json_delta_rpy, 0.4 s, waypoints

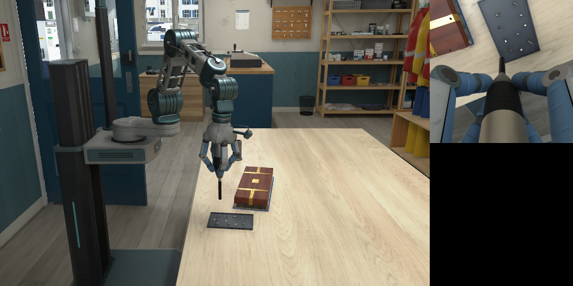R 430 -354 936, -7 4 -100, -96 -29 6, 26, tips 0 -27 156, 30 0 157, 0 17 157, -16 0 157. Base. Camera 430 -1495 1374, -1 95 -30, 100 1 -1

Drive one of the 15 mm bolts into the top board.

{"arm": {"position": {"x": 0.9, "y": 1.5, "z": -23.0}, "rotation": {"roll": -0.3, "pitch": -0.3, "yaw": 0.1}, "grip": 0.07, "thumb": {"thumb_x": 0.0, "thumb_y": 27.1, "thumb_z": -15.2}, "index": {"index_x": -45.0, "index_y": 0.0, "index_z": -31.9}, "middle": {"middle_x": 0.0, "middle_y": -38.8, "middle_z": -29.9}, "ring": {"ring_x": 36.8, "ring_y": 0.0, "ring_z": -27.0}}}
